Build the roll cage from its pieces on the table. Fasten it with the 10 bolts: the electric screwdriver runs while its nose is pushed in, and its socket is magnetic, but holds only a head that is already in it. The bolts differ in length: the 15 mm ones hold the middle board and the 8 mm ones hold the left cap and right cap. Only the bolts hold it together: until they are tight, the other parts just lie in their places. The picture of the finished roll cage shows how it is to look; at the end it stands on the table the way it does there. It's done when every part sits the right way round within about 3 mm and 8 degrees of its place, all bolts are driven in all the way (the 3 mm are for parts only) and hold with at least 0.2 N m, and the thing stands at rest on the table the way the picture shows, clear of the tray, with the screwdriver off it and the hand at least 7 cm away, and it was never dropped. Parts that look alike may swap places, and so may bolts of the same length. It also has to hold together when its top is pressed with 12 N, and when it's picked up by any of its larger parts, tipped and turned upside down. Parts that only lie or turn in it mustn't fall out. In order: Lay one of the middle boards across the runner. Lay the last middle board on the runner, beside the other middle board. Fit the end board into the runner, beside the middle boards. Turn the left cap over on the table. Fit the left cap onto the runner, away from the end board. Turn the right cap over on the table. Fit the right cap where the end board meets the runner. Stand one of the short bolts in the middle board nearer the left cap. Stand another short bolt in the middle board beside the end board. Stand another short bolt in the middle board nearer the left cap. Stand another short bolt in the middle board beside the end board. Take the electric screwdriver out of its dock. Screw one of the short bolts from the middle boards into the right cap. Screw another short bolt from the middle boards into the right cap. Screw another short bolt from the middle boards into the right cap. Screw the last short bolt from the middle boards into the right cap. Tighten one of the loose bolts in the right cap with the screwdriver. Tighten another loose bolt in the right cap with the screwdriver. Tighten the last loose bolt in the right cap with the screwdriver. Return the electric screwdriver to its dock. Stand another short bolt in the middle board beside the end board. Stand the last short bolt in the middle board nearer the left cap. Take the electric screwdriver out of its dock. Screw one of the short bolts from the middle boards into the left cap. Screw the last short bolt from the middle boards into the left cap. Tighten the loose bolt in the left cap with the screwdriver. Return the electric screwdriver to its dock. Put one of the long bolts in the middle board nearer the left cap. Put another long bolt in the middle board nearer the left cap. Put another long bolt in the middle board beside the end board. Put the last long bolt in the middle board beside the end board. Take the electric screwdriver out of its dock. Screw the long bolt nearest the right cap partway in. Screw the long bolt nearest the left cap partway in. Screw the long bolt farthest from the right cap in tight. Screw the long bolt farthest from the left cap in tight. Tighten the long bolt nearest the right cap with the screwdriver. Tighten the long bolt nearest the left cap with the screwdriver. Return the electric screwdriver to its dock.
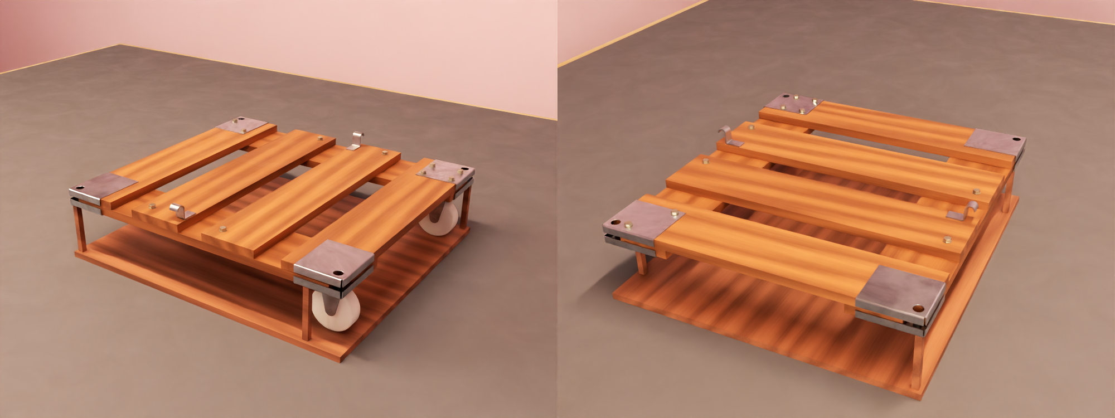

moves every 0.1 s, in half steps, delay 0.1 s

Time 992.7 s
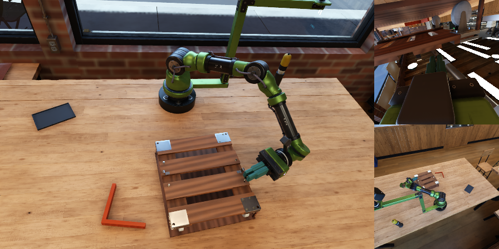C548 R559667349412503453547501412006e569621425

R500506500
R500504498
R502504498
R500504500
R500504500
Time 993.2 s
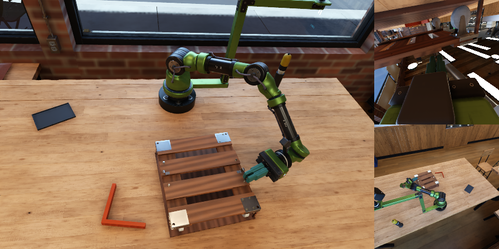C548 R559669349412503453547501412006e569622425

hold
hold
hold
hold
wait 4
R500500500
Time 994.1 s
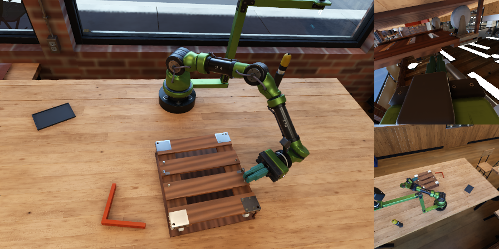C548 R559669349412503453547501412006e569623425

R500498500
R502496500
hold
R502500502
R500502502
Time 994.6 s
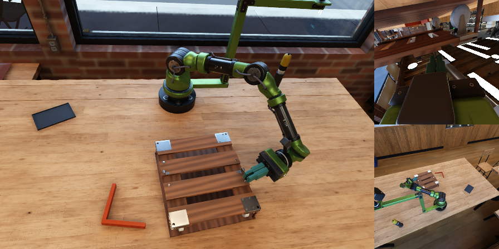C548 R560668349412503453547501412006e569622425

R500504500
R500504500
hold
hold
hold
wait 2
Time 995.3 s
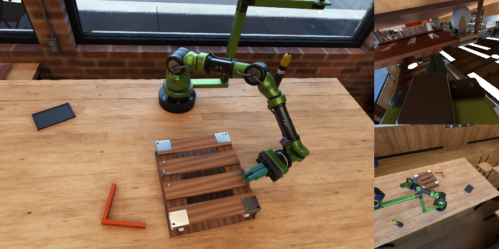C548 R559669349412503453547501412006e569623425

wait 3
R500502500
R500506498
R498508498
R498508500
R500508500
R500506500
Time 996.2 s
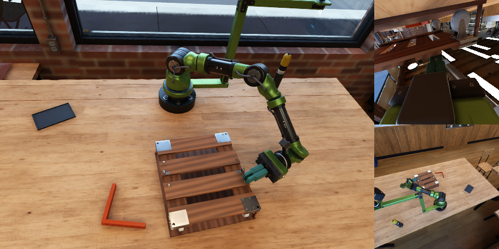C548 R559670349412503453547501412006e569624425

R500504500
R500504500
hold
hold
hold
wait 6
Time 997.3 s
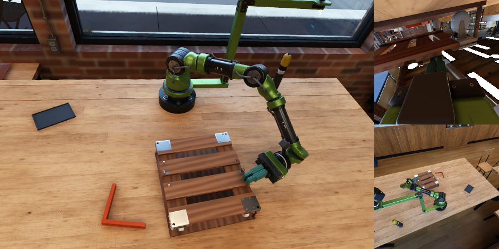C548 R560671349412503453547501412006e569625425

hold
hold
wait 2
R498502498
R498500498
R500500498
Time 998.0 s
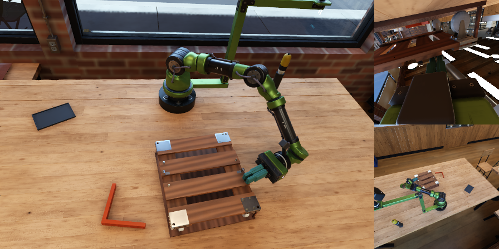C548 R559671349412503453547501412006e569624425

hold
R500502500
hold
R500502502
hold
R500502500
hold
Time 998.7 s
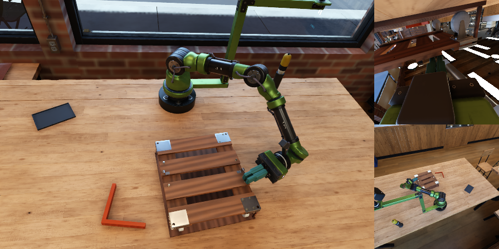C548 R560671349412503453547501412006e569624425

hold
hold
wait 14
R500500500
R500500500500500498514
R500500500500500500508
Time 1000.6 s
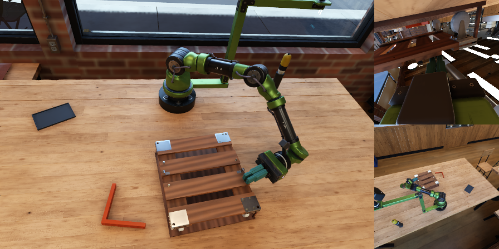C548 R560671349412503453547501412006e569624425

R500500500500500500500
hold
hold
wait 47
R502492502
R503482505500500498500
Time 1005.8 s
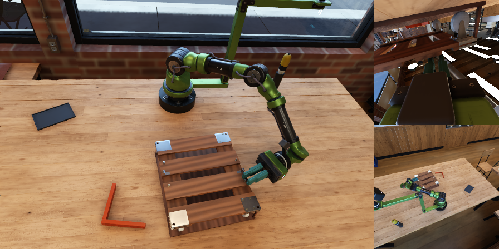C548 R560671349412504453547500412014e569624425

R511474515504498491500e489454504
R524468528510496482500
R537472543516494475500e473422508
R548486558520492468540
R553492565521490462540
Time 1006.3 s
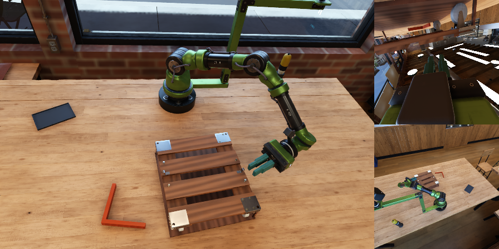C548 R565664355415518451550501413014e566611427

R555494572525490461540e464430514
R556498576527490461540
R554500580527492461540
R553500582527492461538
R553500582529490462500
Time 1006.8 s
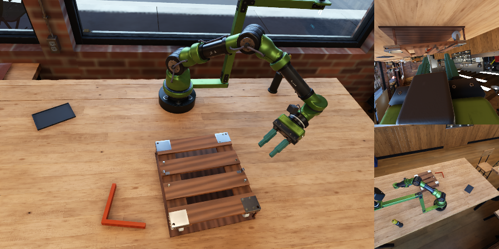C548 R579663375433557452558501419047e556593431

R553498584531490462500
R549496583531490464500
R548494587531490464500
R547494589531492464500
R545494588533492464500
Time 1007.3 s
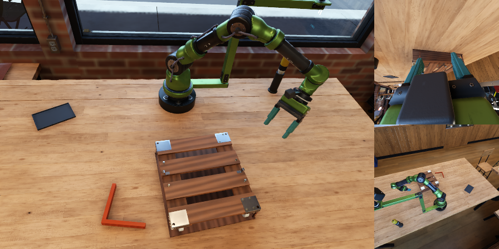C548 R593662398463587467566501425070e545582433

R543494590535490465500
R540492593535490465500
R536490594534490467500
R534488594536490467500
R534486594536490467500
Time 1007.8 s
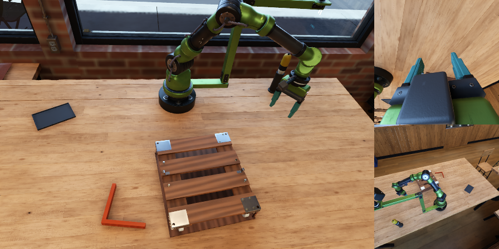C548 R605660423495600495573500431070e535575435

R532484595536490469500
R529482599538490470500
R527482598540488470500
R525484596540488470500e483508467
R521484595539490472500
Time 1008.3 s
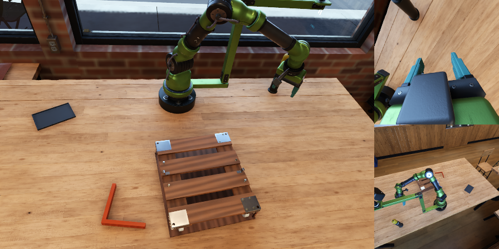C548 R613656449523593530579500439070e528573433

R519482597539490472500
R515484594539490474500
R514488589536490475500
R513492579531492480500
R512498564524494485500
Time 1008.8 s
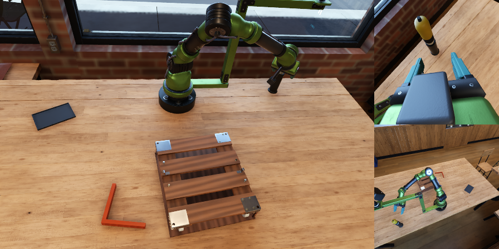C548 R618651475539569561585500447070e528579420

R511502543516496491500
R507504522507498495500
R504502509
hold
hold
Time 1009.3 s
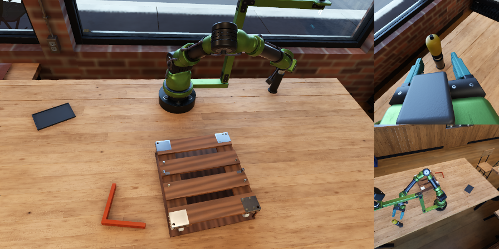C548 R620651485542558570586500449070e532587414

hold
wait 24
R502504502
R506510512
R512518521
R518526531
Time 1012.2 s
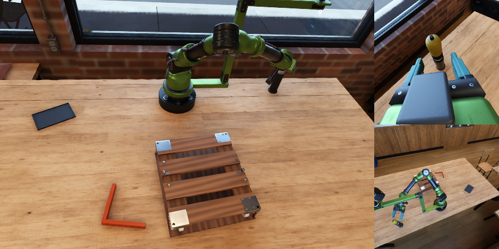C548 R621653487542558570586500449070e534587414

R519530535
R519528533
R517522526
R512516519
R509512514
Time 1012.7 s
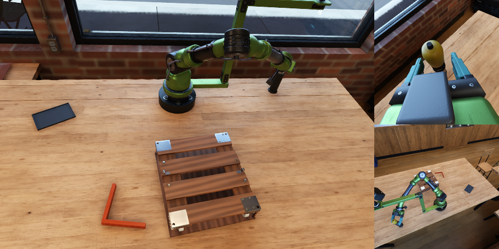C548 R626660495541558570586500449070e543591417

R508508510
R506508510
R504508509
R502506509
hold
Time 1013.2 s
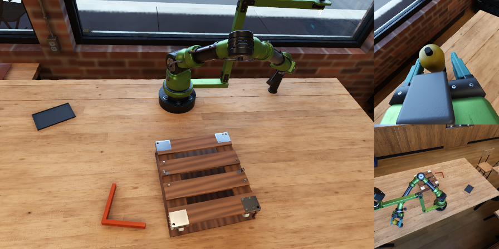C548 R627662498542558570586500449070e547593418

R502500500
R500500500500500500460
R500500500500500500460
R500500500500500500460
hold
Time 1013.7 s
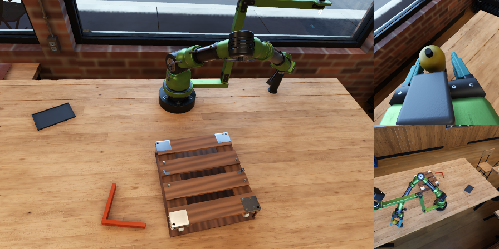C548 R628662498542558570586500449065e547593418

R500500500500500500466
hold
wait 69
R500490500
R500476500
R500454498
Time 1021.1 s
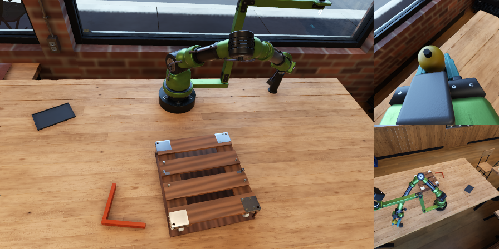C548 R628662498542558570586500449040e547593418

R500434498
R500426498
R502426500
R500428500
R498426498
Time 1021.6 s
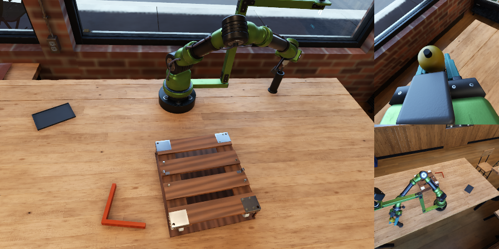C548 R628646498542558570586500449040e540584423

R500436484500504500500
R502450466500508500500
R499470449502514500500
R495488431502518500500
R490500420500522500500
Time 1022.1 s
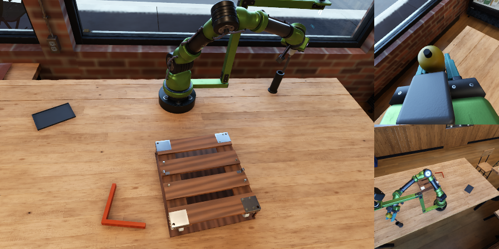C548 R627631491546558568583500444040e531577426

R489504411500522500500
R488504407500524500500
R486502407500524500500
R485502406498524500500e451490497
R483506406500524500500
